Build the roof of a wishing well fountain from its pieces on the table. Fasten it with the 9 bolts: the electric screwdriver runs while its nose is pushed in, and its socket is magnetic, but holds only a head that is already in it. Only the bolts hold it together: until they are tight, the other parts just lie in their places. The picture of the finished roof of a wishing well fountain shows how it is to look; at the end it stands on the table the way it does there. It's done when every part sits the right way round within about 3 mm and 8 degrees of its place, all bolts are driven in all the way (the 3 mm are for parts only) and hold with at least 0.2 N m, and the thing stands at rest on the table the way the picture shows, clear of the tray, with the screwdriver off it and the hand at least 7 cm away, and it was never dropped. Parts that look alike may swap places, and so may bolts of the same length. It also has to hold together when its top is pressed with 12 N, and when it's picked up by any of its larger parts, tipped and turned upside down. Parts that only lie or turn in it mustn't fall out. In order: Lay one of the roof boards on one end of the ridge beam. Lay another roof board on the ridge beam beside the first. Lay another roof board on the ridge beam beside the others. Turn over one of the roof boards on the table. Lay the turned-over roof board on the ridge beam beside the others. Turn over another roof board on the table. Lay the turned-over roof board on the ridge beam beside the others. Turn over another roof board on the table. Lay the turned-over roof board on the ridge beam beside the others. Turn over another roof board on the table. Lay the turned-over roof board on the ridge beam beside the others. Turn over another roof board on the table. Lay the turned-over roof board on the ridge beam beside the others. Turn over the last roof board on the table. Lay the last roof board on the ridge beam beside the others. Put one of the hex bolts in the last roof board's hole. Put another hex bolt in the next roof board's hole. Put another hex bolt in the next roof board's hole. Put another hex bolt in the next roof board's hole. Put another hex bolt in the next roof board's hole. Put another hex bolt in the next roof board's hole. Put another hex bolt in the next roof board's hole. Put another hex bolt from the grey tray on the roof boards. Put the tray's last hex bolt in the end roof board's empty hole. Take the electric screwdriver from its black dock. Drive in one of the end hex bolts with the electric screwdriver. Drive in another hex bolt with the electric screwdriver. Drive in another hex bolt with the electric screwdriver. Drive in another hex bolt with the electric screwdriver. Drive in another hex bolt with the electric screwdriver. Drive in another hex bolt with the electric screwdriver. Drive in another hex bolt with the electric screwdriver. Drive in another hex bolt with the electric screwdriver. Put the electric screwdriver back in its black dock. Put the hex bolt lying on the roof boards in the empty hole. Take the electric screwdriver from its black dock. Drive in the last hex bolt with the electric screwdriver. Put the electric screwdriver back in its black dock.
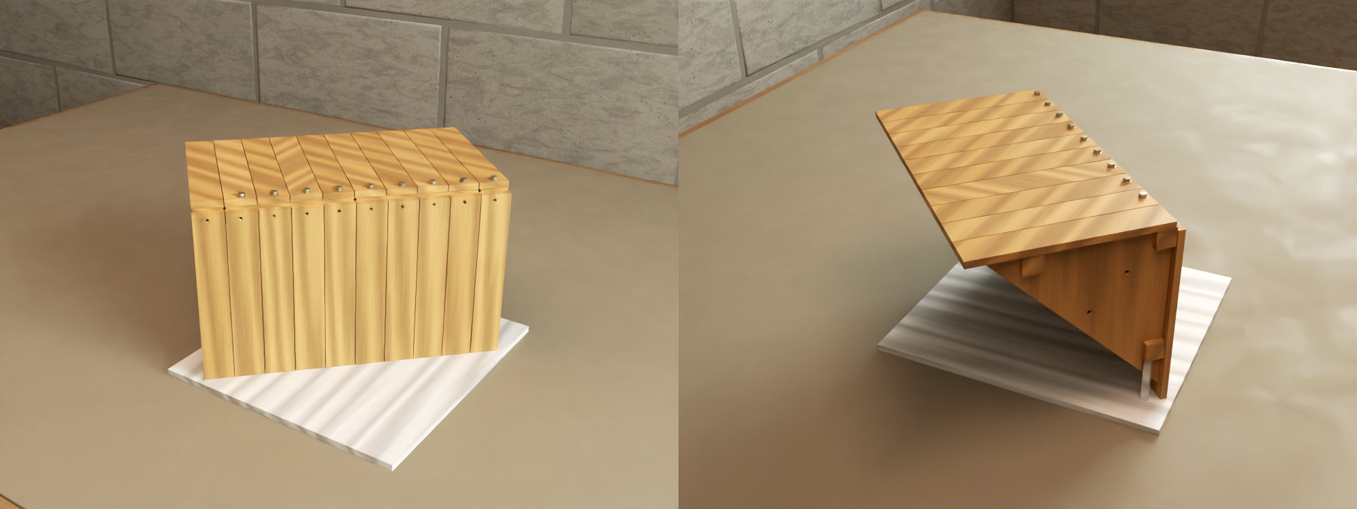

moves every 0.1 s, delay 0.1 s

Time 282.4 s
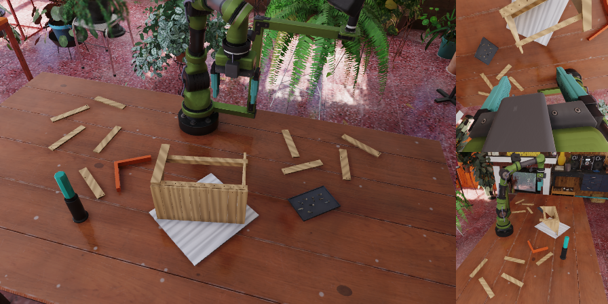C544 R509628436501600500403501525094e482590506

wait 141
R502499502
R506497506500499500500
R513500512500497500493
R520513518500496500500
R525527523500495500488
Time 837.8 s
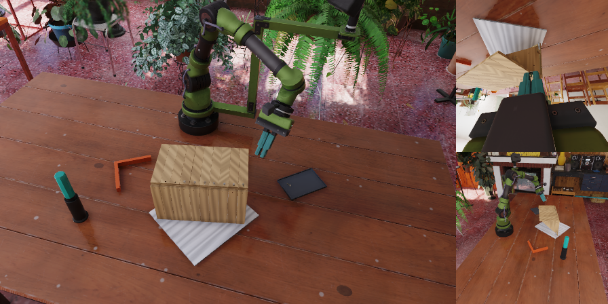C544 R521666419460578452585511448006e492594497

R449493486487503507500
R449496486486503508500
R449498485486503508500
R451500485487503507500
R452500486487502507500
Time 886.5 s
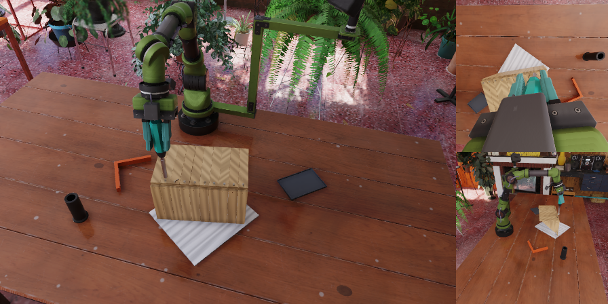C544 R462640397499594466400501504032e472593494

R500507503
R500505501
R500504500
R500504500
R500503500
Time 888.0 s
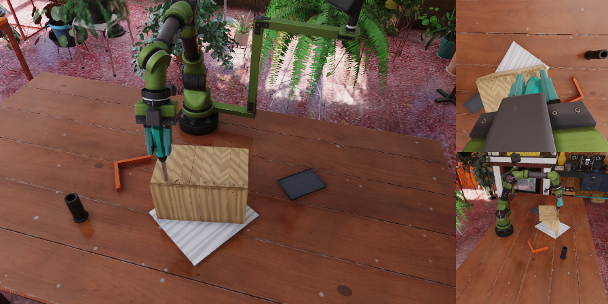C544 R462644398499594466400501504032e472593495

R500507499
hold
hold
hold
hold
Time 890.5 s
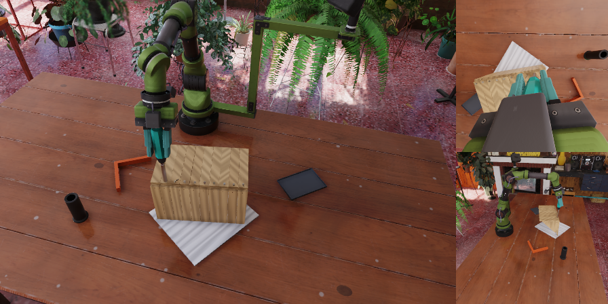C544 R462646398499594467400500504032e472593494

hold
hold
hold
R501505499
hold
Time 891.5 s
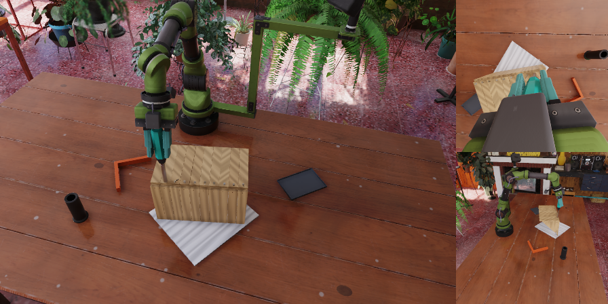C544 R462646398499594467400500504032e472593494

hold
R501504499
hold
hold
R501505499
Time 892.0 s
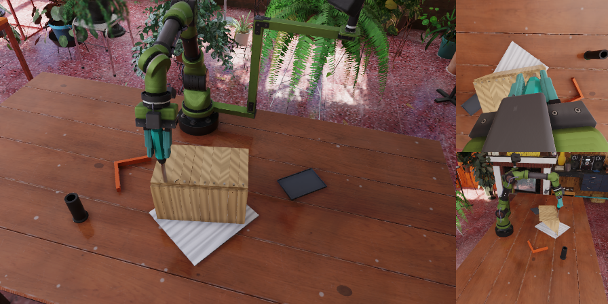C544 R462646398498594467400500504032e472593494

hold
hold
hold
R501505499
hold
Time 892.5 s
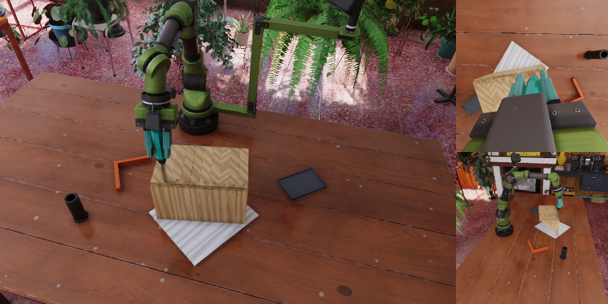C544 R462646398498594467400500504032e472593494

hold
hold
R501505499
R501504499
R501501499
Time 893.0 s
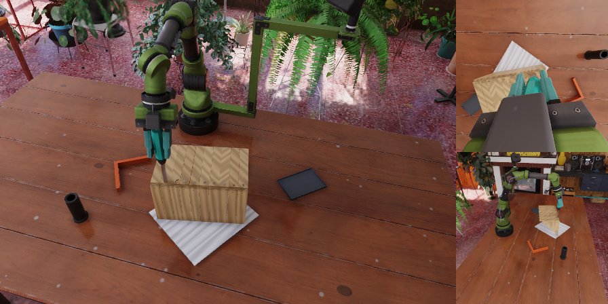C544 R462647398499594467400500504032e472593494

R501498499
R501497500
R501497500
R501495500
R501490500
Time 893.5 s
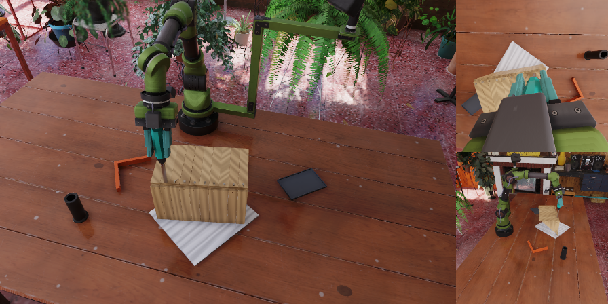C544 R462646398499594467400500504032e472593494

R501481501
R502478499
R510486496
R517495494499500500500
R517498494
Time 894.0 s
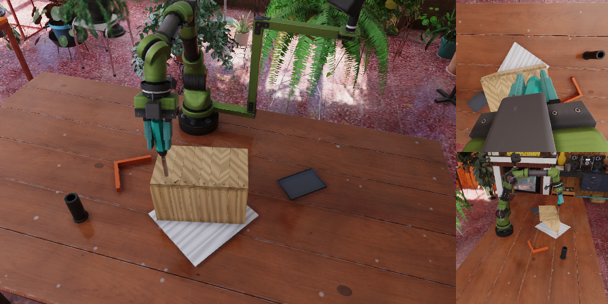C544 R465639397499594466400501504032e473594493

R512498496
hold
hold
hold
R500499500
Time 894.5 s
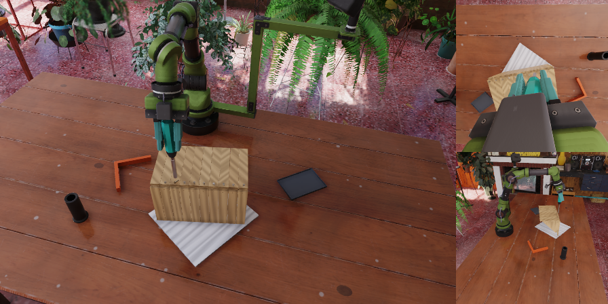C544 R469638396499594465400501504032e474594493

hold
hold
hold
hold
hold
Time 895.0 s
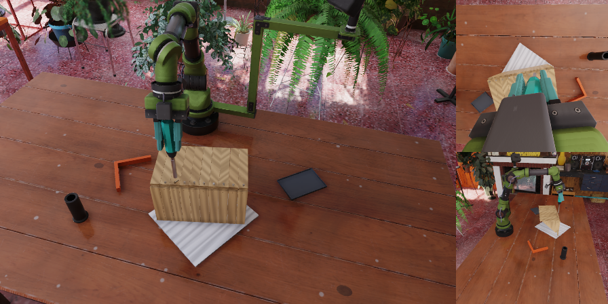C544 R469638396499594465400501504032e474594493

hold
R499502502
R498507505501500500500
R497508506
R498508504
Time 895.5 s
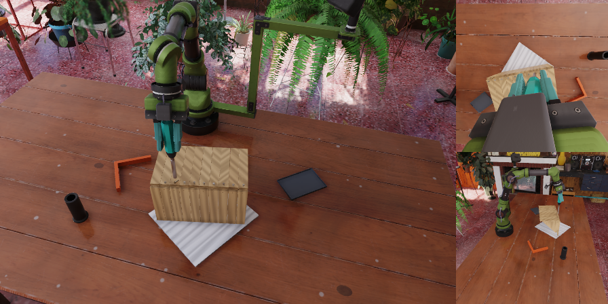C544 R469640397499594466400501504032e473593494

R499506502
R500504501
R500503500
R500503500
R500503500
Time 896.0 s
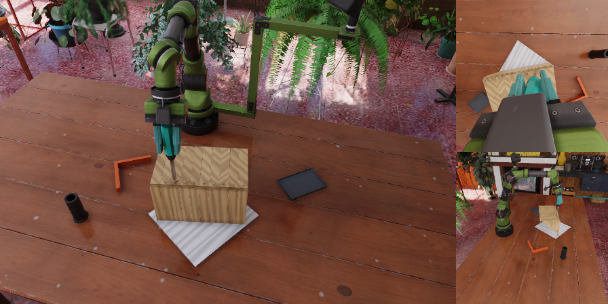C544 R468643398499594466400501504032e473593495

R500502500
hold
R500500500
hold
R500500501
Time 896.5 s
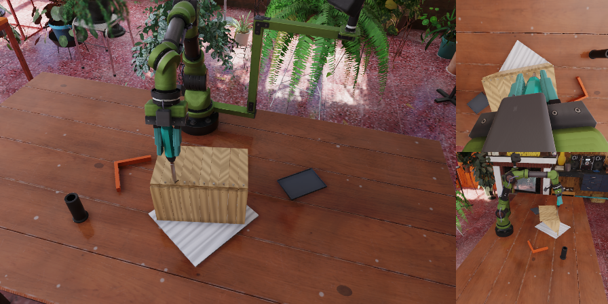C544 R468644398499594466400501504032e473593494

R500501501
R500502500
R500503500
R500504499
R500505499
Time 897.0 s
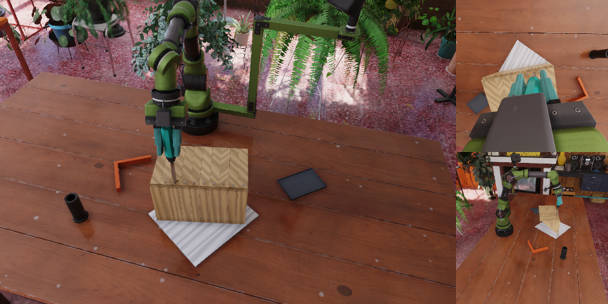C544 R468645398499594466400501504032e473593495

R500506499
hold
R501505501
hold
R500505500
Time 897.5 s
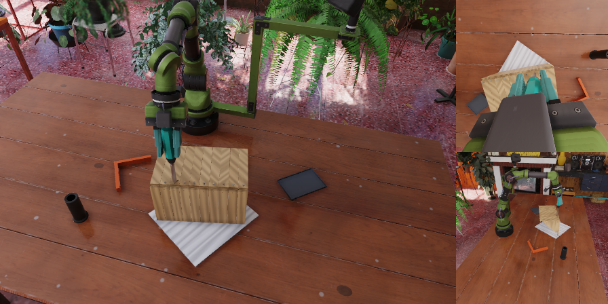C544 R468645397499594465400501504032e473593495

R500505500
hold
R500505500
hold
R500506500
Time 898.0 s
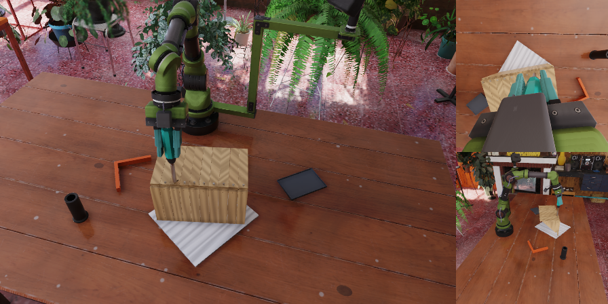C544 R468645397499594466400501504032e473593495

hold
hold
hold
hold
hold
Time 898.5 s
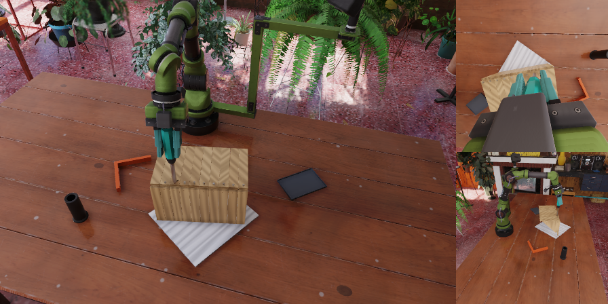C544 R468645397499594466400501504032e473593495

hold
hold
hold
R500505499
hold
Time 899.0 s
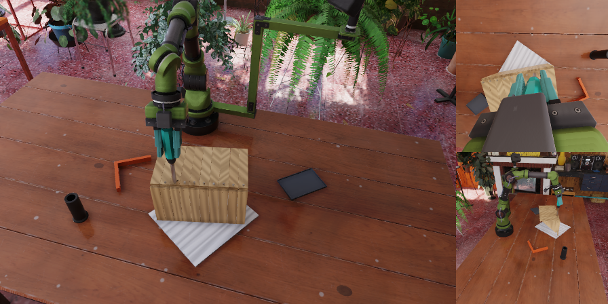C544 R468645397499594466400501504032e473593494

hold
R500506500
hold
hold
hold
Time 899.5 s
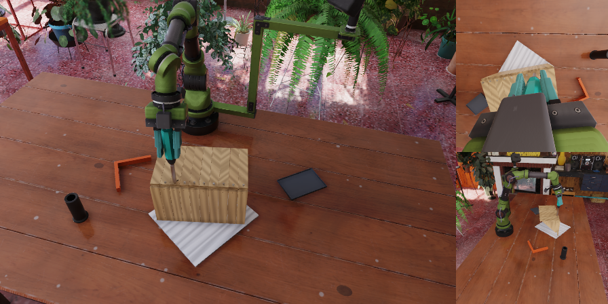C544 R468646397499594466400501504032e473593494

hold
R500506500
hold
hold
R501507499
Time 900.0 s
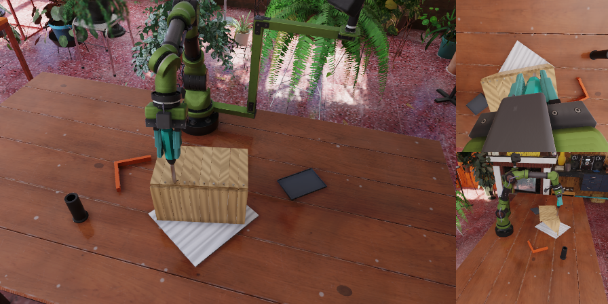C544 R468646397499594466400501504032e473593494

hold
hold
hold
hold
R500506501
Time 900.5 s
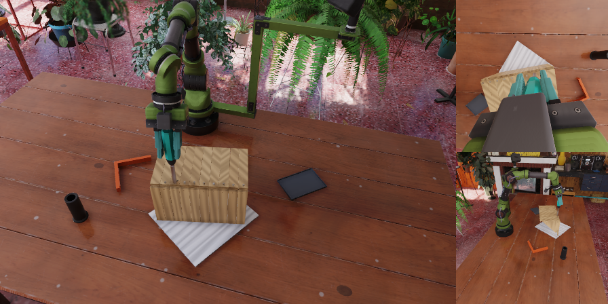C544 R468646397499594466400501504032e473593494

hold
hold
hold
R500507500
hold
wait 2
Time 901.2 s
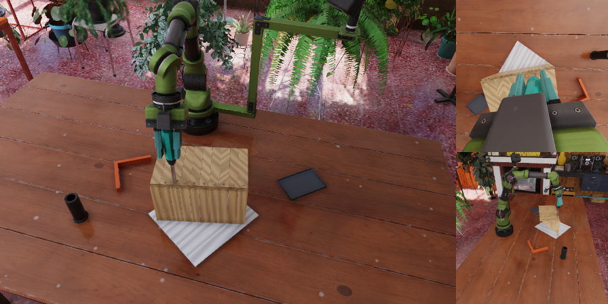C544 R468646397499594465400501504032e473593494

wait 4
R500506500
R500503500
R500501500
R500500501
R500499501
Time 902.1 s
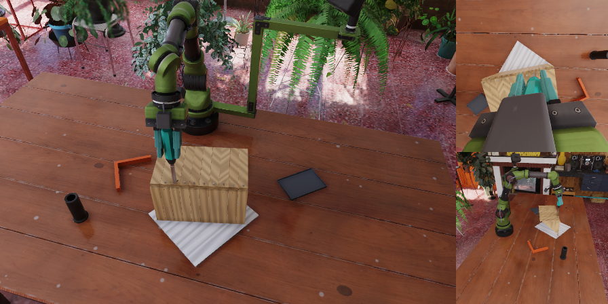C544 R468645397499594466400501504032e473593494

R501498501
R501494501
R500484501
R503479499
R511486496
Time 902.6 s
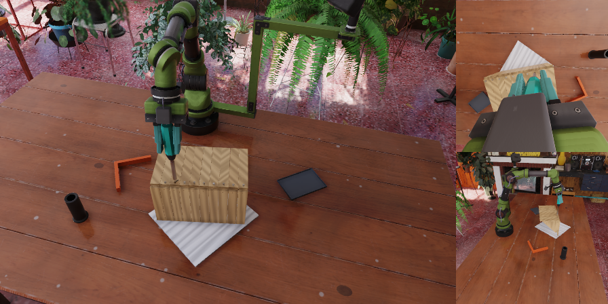C544 R469639397499594466400501504032e473593494

R518494495
R517497495
R512498497
R506499499
hold
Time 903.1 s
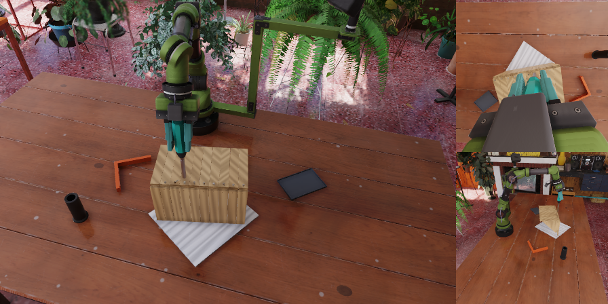C544 R476638395499594466400501504032e475594492

hold
hold
R497499500
R490498501
R483497502
R482499503
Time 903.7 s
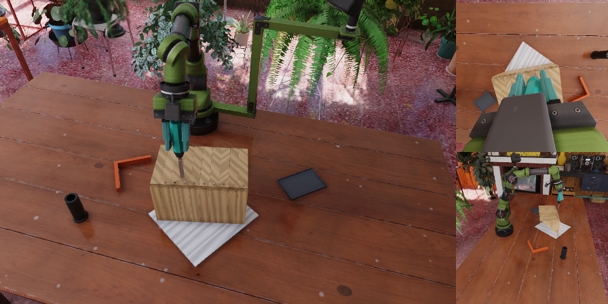C544 R472638396499594466400501504032e474594492

R486501503
R493501502
hold
R500500500
hold
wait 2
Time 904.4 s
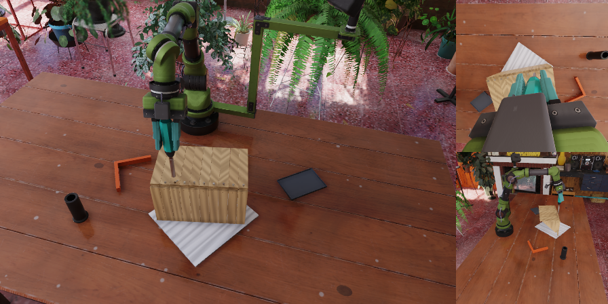C544 R468638396499594466400501504032e473594493

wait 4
R500502502
R499506504
R499508505
R500508504
R500507502
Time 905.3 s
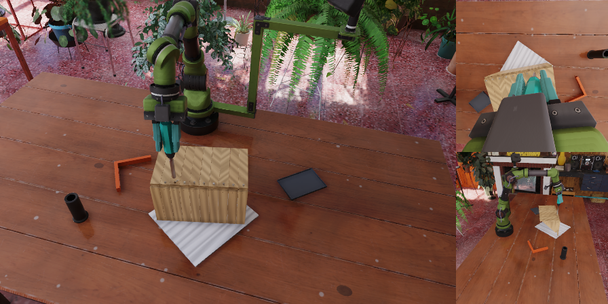C544 R468641398499594466400501504032e473593495

R500505500
R500504500
R500503500
R500502500
R500502500
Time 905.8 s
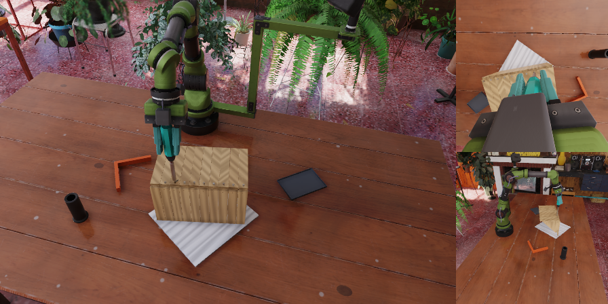C544 R468644398499594466400501504032e473593495

hold
R500500500
R500500500
R500501500
R500502500
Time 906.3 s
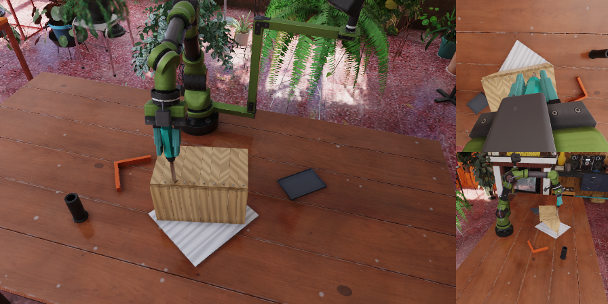C544 R468644398499594466400501504032e473593495

R500503500
R500504500
R500505500
R500506500
R500506499
R500506499
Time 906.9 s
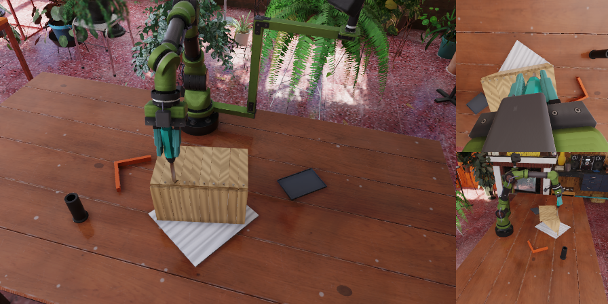C544 R468645398499594466400501504032e473593495

hold
hold
hold
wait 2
R499506501
hold
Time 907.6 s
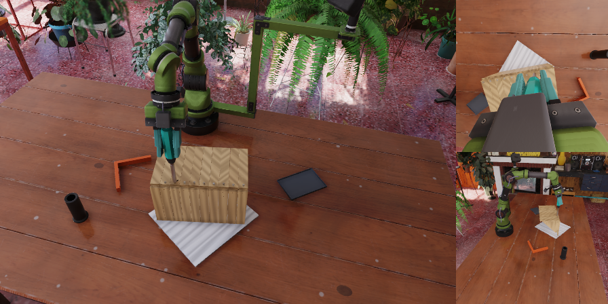C544 R468645397500594465400501504032e473593495

hold
R500505500
hold
hold
hold
hold
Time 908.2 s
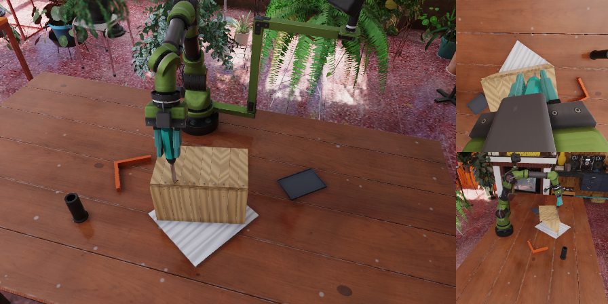C544 R468645397500594465400501504032e473593495

hold
hold
R500506499
R500506498
hold
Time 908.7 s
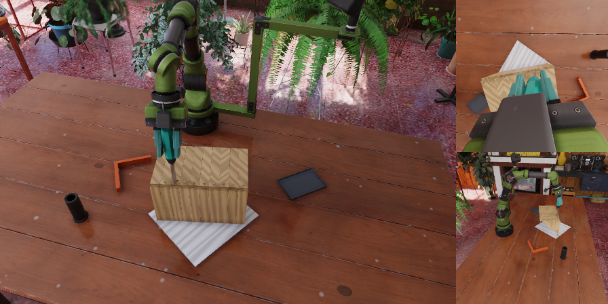C544 R468646397499594466400501504032e473593494

hold
hold
R500506500
hold
hold
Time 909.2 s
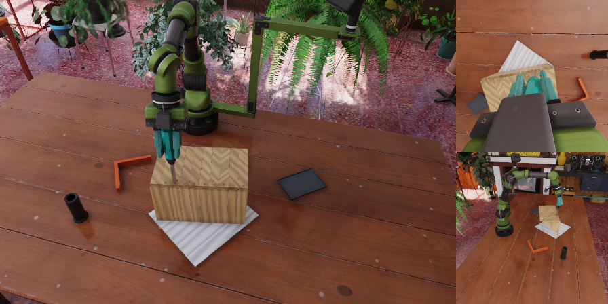C544 R468646397499594466400501504032e473593494

hold
hold
R499507500
hold
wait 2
R500508499
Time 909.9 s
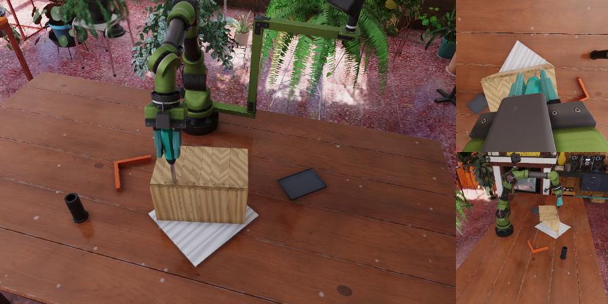C544 R468646397500594466400501504032e473593494

hold
hold
hold
hold
R500509500
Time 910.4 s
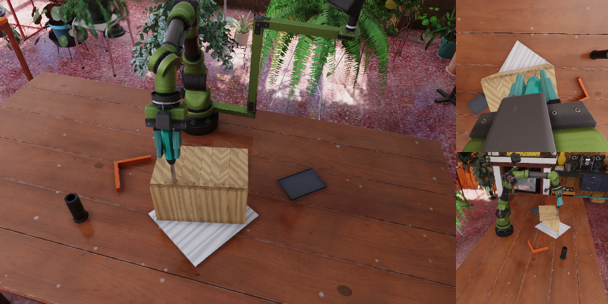C544 R468646397499594466400501504032e473593494

hold
hold
hold
hold
hold
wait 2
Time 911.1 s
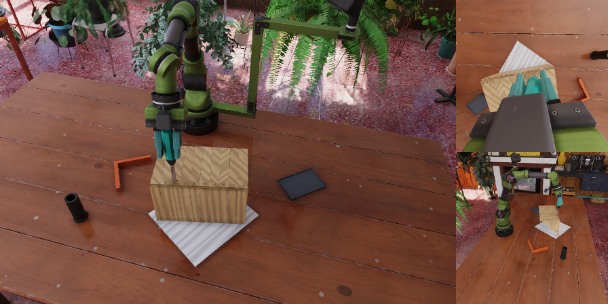C544 R468646397499594465400501504032e473593494

R500509500
hold
R500507500
R500504500
R500502501
R500500501
R500499501
R500499501
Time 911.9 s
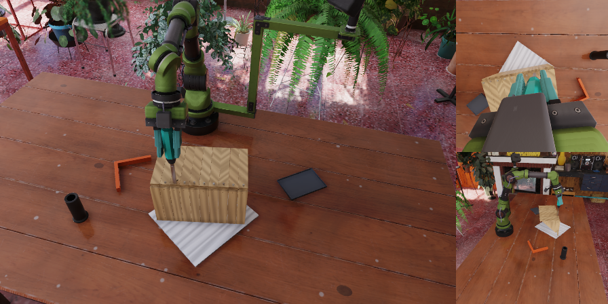C544 R468645397499594465400501504032e473593494

R500494501
R500484501
R504480499
R514487496
R520494494
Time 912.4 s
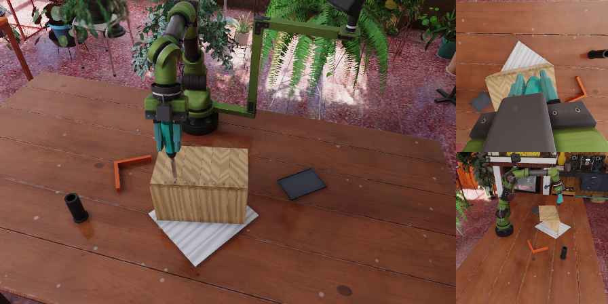C544 R471639397499594466400501504032e474594493

R518497495
R511498496
R505499498
hold
hold
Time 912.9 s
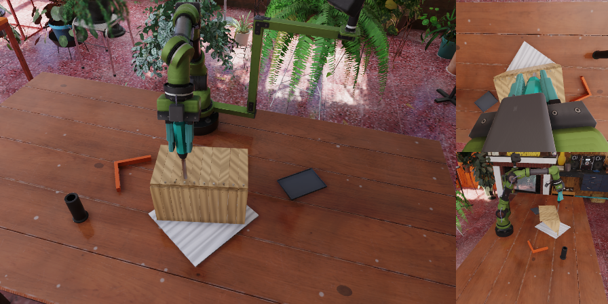C544 R476638395499594466400501504032e475594491

hold
R497499501
R488498501
R481497502
R482499503
R486501503
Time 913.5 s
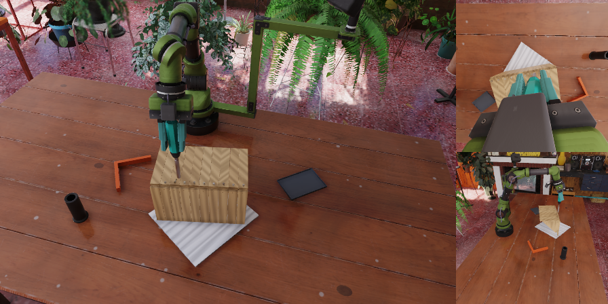C544 R470638396500594466400501504032e474594492

hold
R498500500
hold
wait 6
R500500501
R500503502
